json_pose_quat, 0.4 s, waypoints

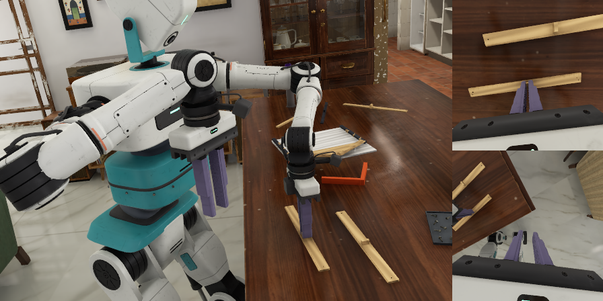R 376 -242 268, 0 0 -100, -16 -99 0, 27. L 420 79 19, 0 0 -100, 61 -79 0, 7. Base. Camera 795 -831 663, -50 78 -37, 86 49 -13
{"right": {"position": [0.376, -0.242, 0.268], "rotation": [0.001, -0.997, 0.078, 0.000], "gripper": 0.027}, "left": {"position": [0.420, 0.079, 0.019], "rotation": [0.001, -0.947, -0.322, 0.000], "gripper": 0.007}, "base": [0.000, 0.000, 0.000]}

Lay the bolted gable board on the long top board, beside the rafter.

{"left": {"position": [0.418, 0.082, 0.055], "rotation": [0.001, -0.946, -0.325, 0.000], "gripper": 0.000}}
